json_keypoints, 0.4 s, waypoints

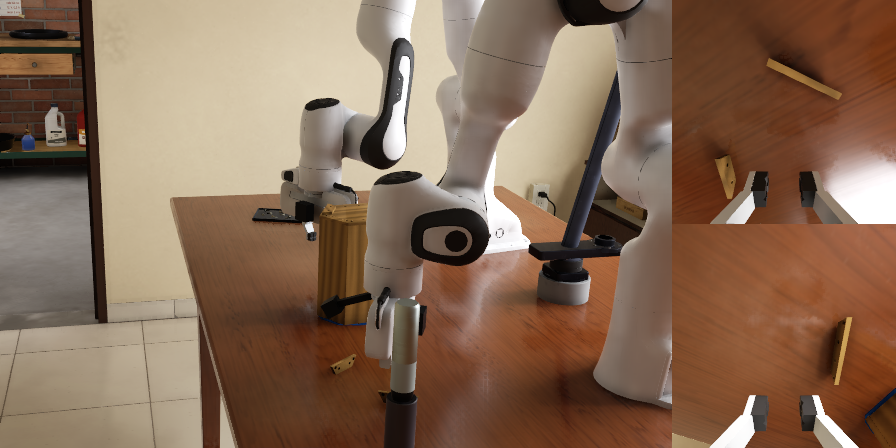R 450 -228 74, 1 0 -100, -52 86 0, 26. L 458 282 48, 0 0 -100, -49 -87 0, 26. Camera 859 1436 626, -25 -92 -29, -97 25 3
{"right": {"points": [449.3, -228.2, 194.2, 462.0, -247.8, 74.3, 438.2, -208.5, 74.1]}, "left": {"points": [457.6, 282.5, 167.5, 446.4, 262.5, 47.5, 469.0, 302.1, 47.5]}}

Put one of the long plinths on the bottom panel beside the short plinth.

{"right": {"points": [405.3, -237.8, 190.0, 418.0, -257.3, 70.1, 393.9, -218.1, 70.0]}, "left": {"points": [457.6, 282.6, 167.6, 446.4, 262.6, 47.6, 468.9, 302.2, 47.6]}}
